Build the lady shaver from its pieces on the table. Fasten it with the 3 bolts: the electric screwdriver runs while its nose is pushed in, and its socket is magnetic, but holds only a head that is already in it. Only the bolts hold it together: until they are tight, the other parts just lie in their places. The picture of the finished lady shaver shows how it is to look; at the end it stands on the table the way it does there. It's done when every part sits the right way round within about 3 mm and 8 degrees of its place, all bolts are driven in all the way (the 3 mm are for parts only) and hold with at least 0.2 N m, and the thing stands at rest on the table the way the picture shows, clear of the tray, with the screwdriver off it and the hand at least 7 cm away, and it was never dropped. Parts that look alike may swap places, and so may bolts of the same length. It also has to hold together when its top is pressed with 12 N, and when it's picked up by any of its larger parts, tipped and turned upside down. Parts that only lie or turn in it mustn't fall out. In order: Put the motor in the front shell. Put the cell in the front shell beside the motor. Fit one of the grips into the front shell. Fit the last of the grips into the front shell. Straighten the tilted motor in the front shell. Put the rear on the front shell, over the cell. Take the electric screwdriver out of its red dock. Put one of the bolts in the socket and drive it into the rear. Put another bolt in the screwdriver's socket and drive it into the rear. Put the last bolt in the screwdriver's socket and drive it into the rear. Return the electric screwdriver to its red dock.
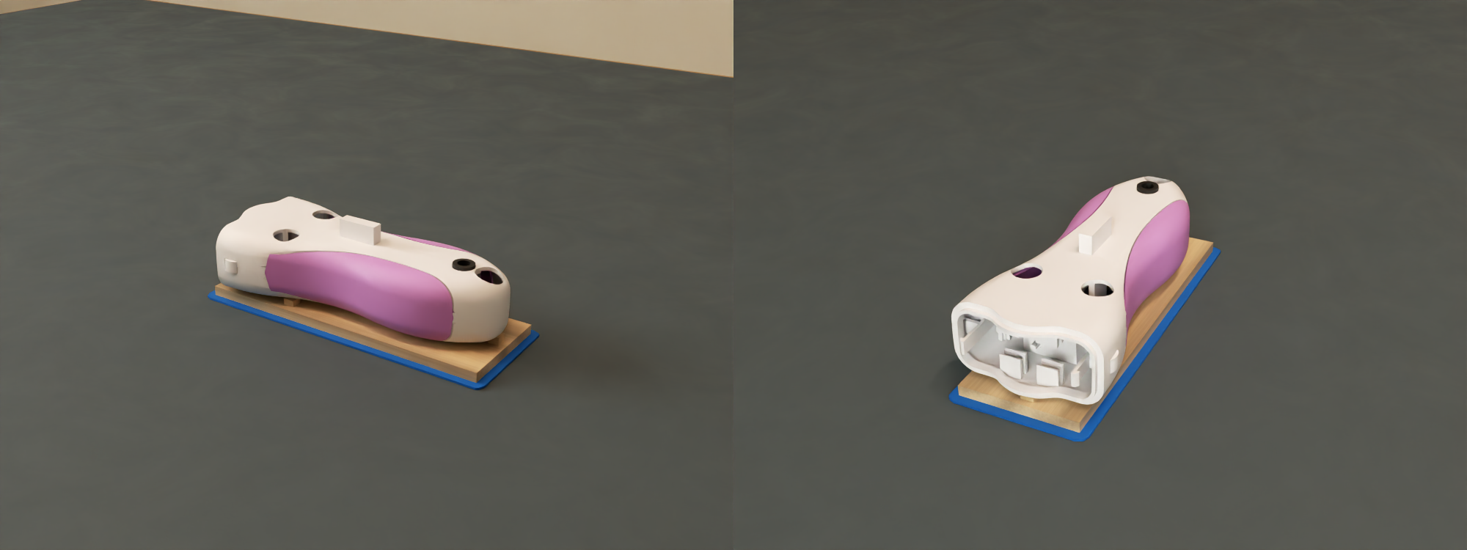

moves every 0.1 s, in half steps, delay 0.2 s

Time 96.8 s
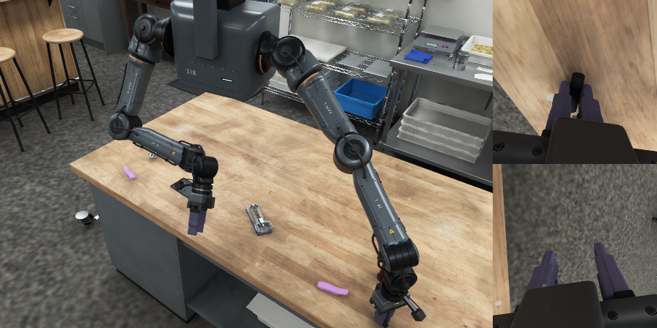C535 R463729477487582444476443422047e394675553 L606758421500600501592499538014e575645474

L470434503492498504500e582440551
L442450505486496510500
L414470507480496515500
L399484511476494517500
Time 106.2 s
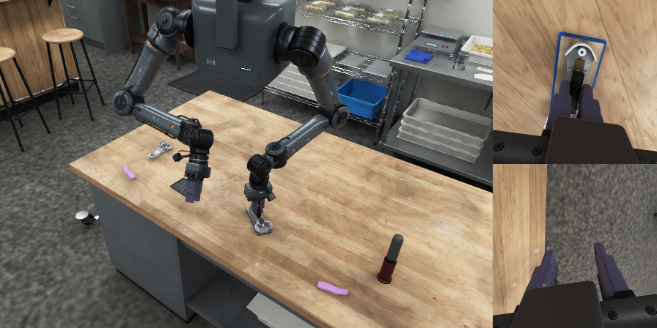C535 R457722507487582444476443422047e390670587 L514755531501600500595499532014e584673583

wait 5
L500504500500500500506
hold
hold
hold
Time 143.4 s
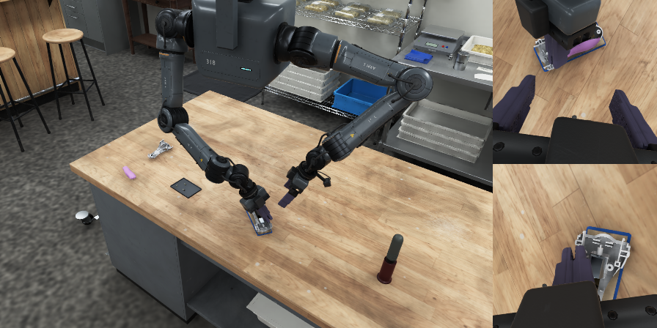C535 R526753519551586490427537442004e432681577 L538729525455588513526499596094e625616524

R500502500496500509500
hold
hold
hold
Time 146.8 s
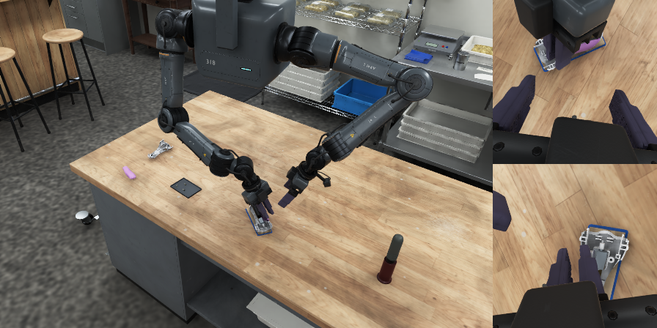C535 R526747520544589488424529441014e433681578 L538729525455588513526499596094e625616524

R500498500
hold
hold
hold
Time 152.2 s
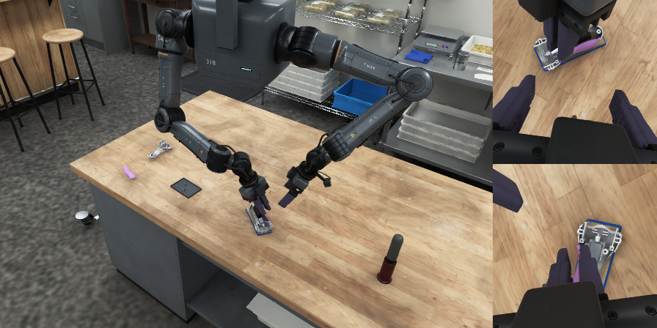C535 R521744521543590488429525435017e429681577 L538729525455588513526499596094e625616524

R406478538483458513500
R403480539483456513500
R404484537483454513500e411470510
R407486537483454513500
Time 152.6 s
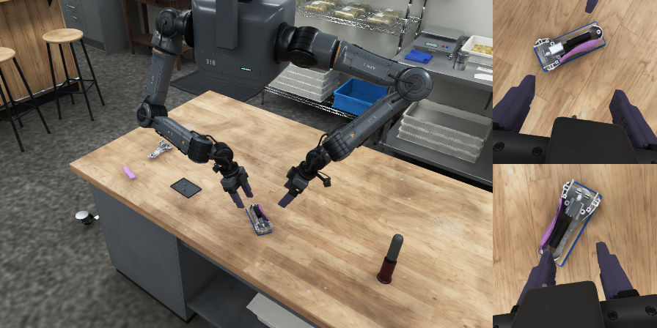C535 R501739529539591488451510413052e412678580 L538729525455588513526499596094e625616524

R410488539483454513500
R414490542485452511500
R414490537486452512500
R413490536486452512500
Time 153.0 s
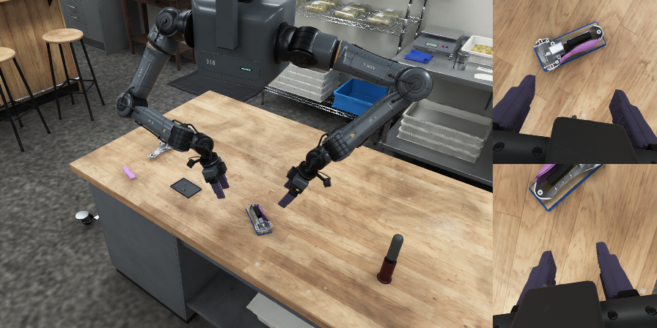C535 R481736538534593489485494401052e393671584 L538729525455588513526499596094e625616524

R415490540486452512500
R413492546488452513500
R410496546488452513500
R411500545488450513500
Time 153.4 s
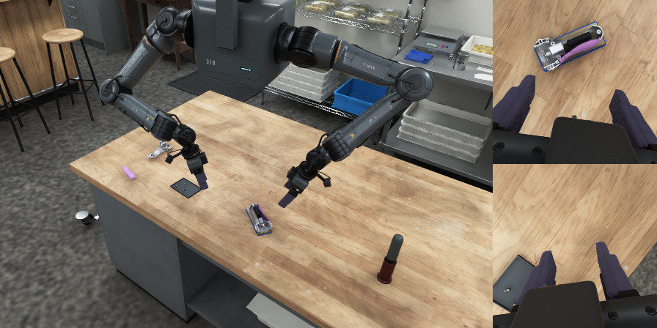C535 R461734547529595490523483404052e378662591 L538729525455588513526499596094e625616524

R412502548489446512500
R413502546489446512500
R413502549489446512500
R412502550491446513500
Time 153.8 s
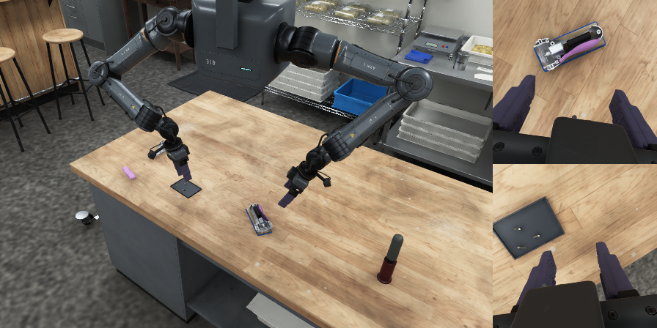C535 R441734558523597492560479423052e366650603 L538729525455588513526499596094e625616524

R410500546493444513500
R407502544493442513500
R410506544493440513500
R413512546493438513500
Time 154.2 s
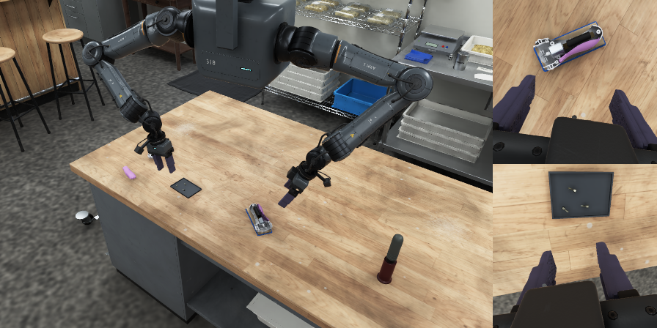C535 R421734568516598494588482456052e359636617 L538729525455588513526499596094e625616524

R414516544495438511500
R414518544497436510500
R413518546499436512500
R416520548499434512500
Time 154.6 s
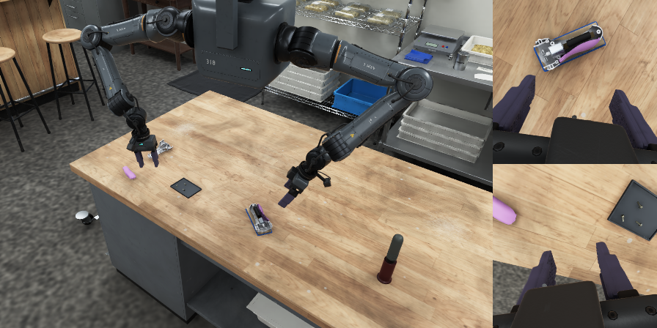C535 R401737578510599496599490502052e356624627 L538729525455588513526499596094e625616524

R422522547500434510500
R435528539501444508500
R451538527500458507500
R472544515499476504500
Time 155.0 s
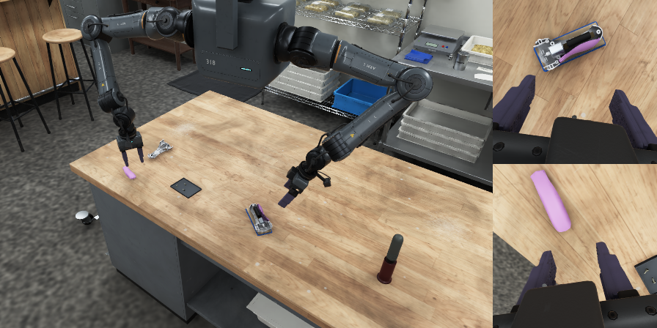C535 R383742589503600499587497549052e356616633 L537729525455588513526499596094e625616524

R490542507500490503500
R500530503
R500512500500500500500
hold
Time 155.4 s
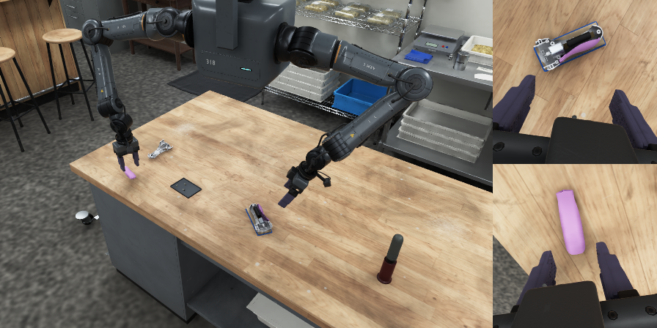C535 R377751592501600500578500562052e356619633 L538729525455588513526499596094e625616524

hold
hold
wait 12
R500506500500500500496
R501524498
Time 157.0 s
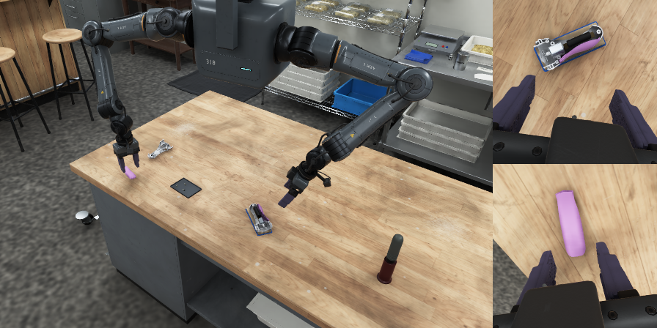C535 R377751592501600500578500562052e357621632 L538729525455588513526499596094e625616524

R503536500500502500500
R503538500e501526481
R500534500500500500496
R497524498
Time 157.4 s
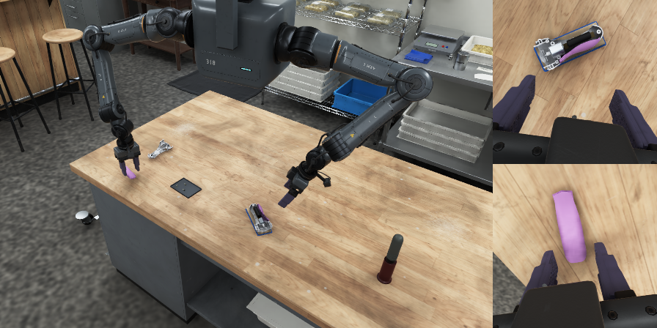C535 R378757591501600500579499562048e357624631 L538729525455588513526499596094e625616524

R499516502500500500496
R500508500
hold
R498500499500500500496
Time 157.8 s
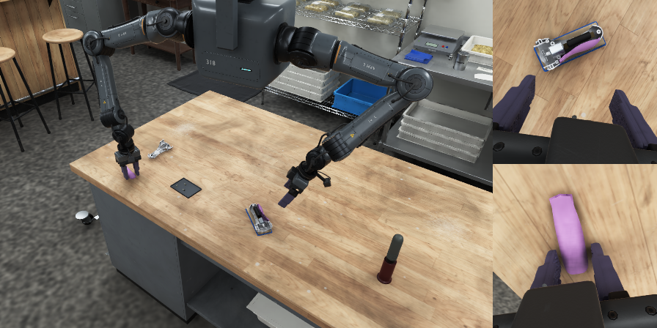C535 R377762591501600500579499562040e357628628 L538729525455588513526499596094e625616523

hold
R500500500500500500496
hold
R500500500500500500496
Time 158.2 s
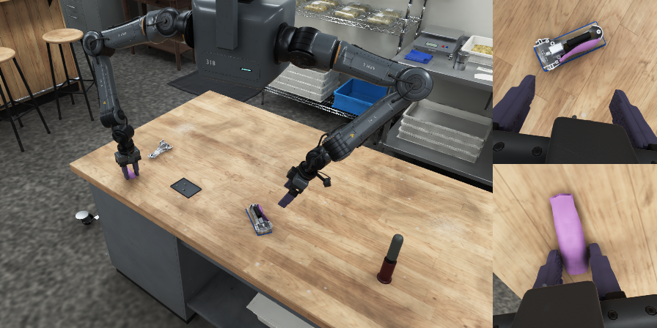C535 R377762591501600500578499562032e357628628 L538729525455588513526499596094e625616523

hold
R500500500500500500496
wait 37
R500494500 L499496494499496504460
R502480501 L498484482502490514460
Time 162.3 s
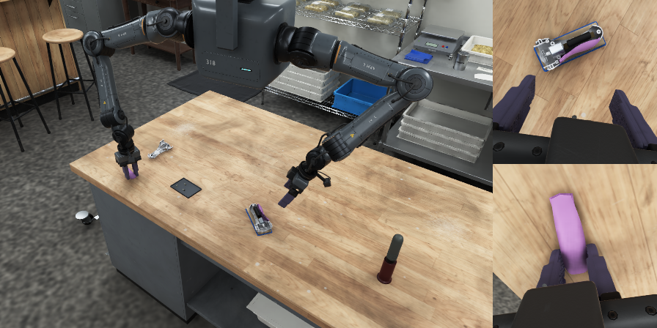C535 R377762591501600500578499562030e357628628 L538729525455588513526499596094e625616523

R502464501 L496474468507482525460
R500450500 L494466454509474539500
R505440496498504499500 L489460450508470547460
R521436491497514493500 L485458455506468551460
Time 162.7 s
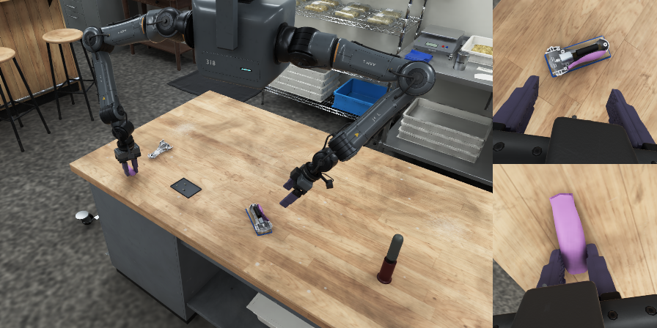C535 R378756591501600500579500562030e357625629 L537724519442581511516499599079e624609519

R541446477495528487500 L479458468503470554460
R561466463491544479500 L470460481498472558474
R577480451489556475500 L462462495495472558500
R584484447491558471500 L452466515490474559500
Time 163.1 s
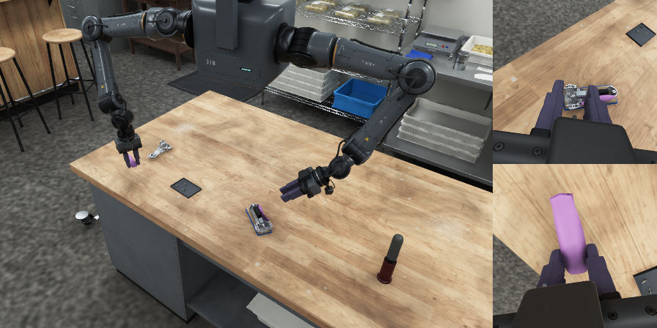C535 R384744588508600495587496549030e356616634 L533715511415552497495497600021e623606517

R586486448493558468500 L445474532485478556500
R584486452496558465500 L439480547481484550500
R579486451498556464500 L438482552480488545500
R581484449500556463500 L441486544486492534500
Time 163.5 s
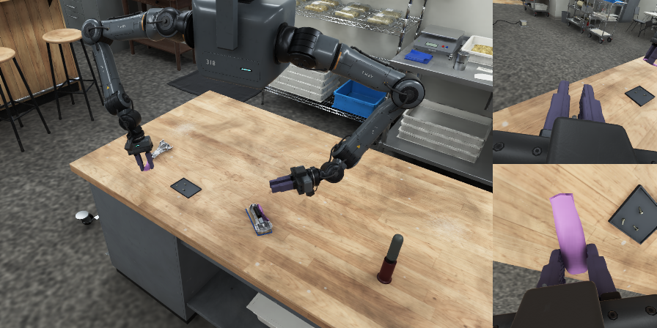C535 R403740576525595482597476507030e356619632 L522708515403511478478500598017e627627537

R581484449504554461500 L445488529489496522500
R581486452505552459500 L447490509492498511500
R579488455507552459500 L452494495
R575486458509550457500e509534484 L460496491
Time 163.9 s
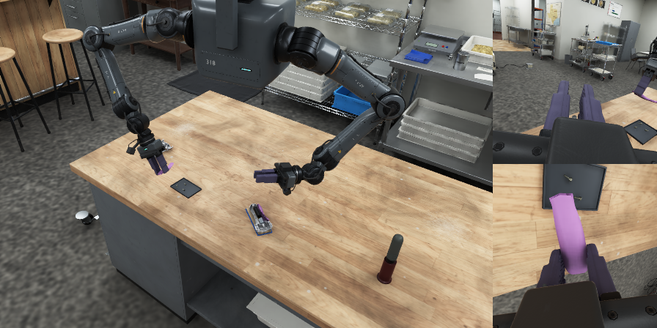C535 R422737565541586469580450468030e357625630 L509705523405486473472505596017e621645552

R571482455511548457500 L474496491
R573482454513548455500 L488498496
R576484456514546453500
R576484456515544452500
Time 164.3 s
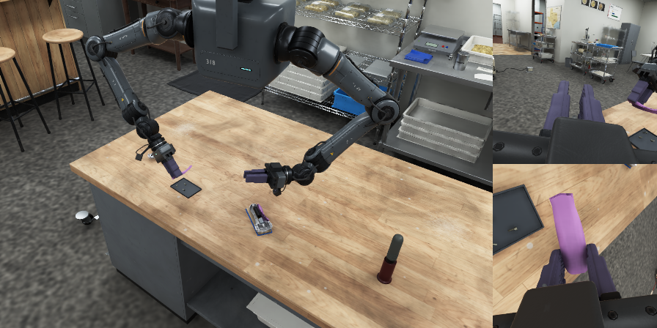C535 R439733555554573457542433438030e359633627 L501704521405485473472505596017e617650552

R573486454517542453500
R570486457518540451500
R568486460517538448500
R569484458517536448500 L500500500
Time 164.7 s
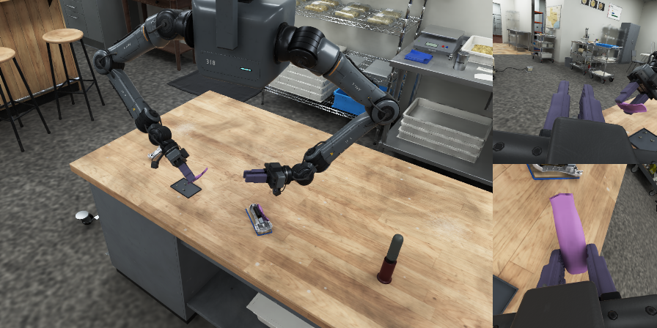C535 R455730545562557446493435424030e365645624 L501704522405485473472505596017e617650552

R569482456520536448500
R567482455518534447500
R567484457518532447500e557556492
R566486456520530445500
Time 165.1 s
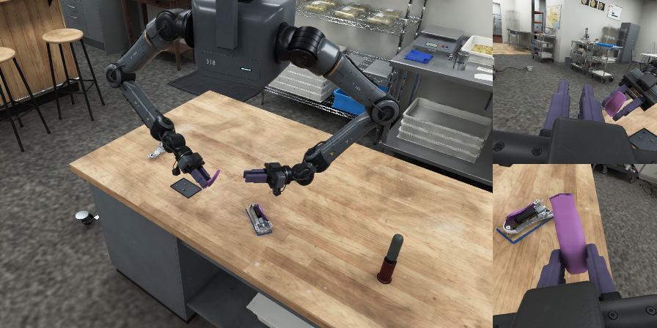C535 R471726535565540435449459424030e374658623 L501704522405485473472505596017e617650552

R563486457520528445500
R557486458517526448500
R550488462514520456500
R537490472510514468500
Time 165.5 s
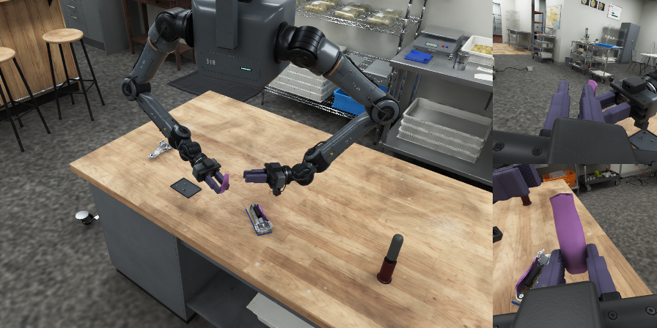C535 R485722525562523425423497436030e388670622 L501704521405485473472505596017e617650552

R523494485507510480500
R509496494504504491500
hold
hold
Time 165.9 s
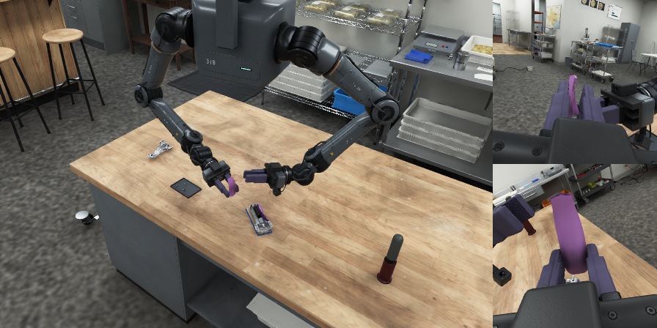C535 R492720519559516420419519444030e400677622 L501704521405485473472505596017e617650552

hold
hold
hold
hold
hold
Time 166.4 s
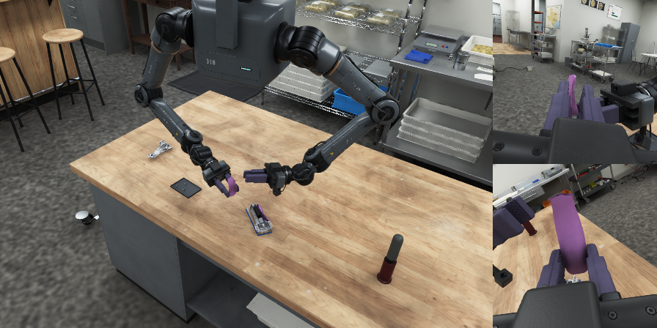C535 R492720519559516421419520444030e400677621 L501704522405485473472505596017e617650552

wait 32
L491498499
L479496495502500501500
L470494493
L467494494
L470496493
L473496493502498501500
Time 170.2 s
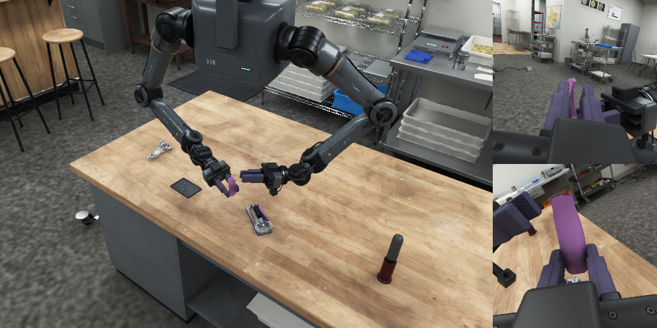C535 R492720519559516421419520444030e400677622 L497703521405485473472504596017e615652552

L477496491
L482498494
L491498496
hold
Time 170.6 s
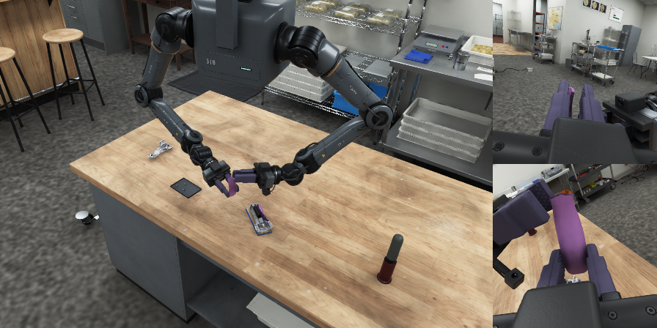C535 R492720519559516421419520444030e400677621 L491702519405484472471504596017e613656552

L500500500
L500500500500500500496
hold
L500500500
hold
